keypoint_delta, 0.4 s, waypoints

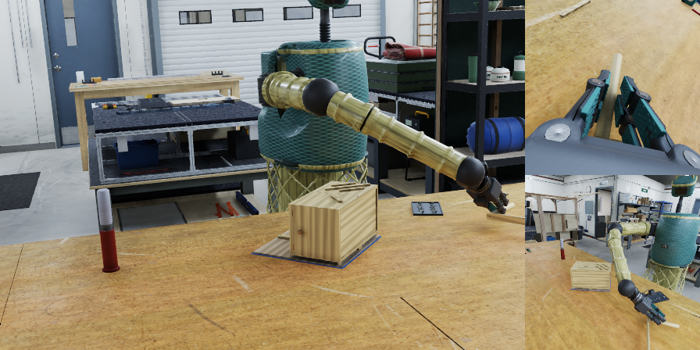R 702 563 1895, 58 60 55, 70 -3 -71, 18. Base. Camera 626, -1 22 97, 100 5 0

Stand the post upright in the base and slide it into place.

R370424497500521473477518502
